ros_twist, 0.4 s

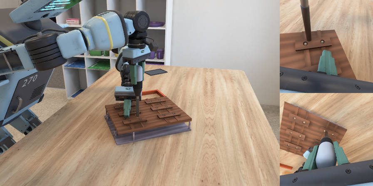R 614 -82 997, 1 -1 -100, -34 -94 0, 36. L 559 -59 835, 15 -79 -60, -98 -18 -1, 0. Base. Camera 837 -895 1286, -24 90 -38, 97 25 -1

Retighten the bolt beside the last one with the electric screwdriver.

right_twist: {linear: {x: 0.018, y: 0.012, z: -0.016}, angular: {x: 0.00, y: 0.00, z: 0.00}}
right_gripper: {position: 0.026}
left_twist: {linear: {x: 0.000, y: 0.000, z: 0.000}, angular: {x: 0.00, y: 0.00, z: 0.00}}
left_gripper: {position: 0.000}
cmd_vel: {linear: {x: 0.000, y: 0.000}, angular: {z: 0.000}}
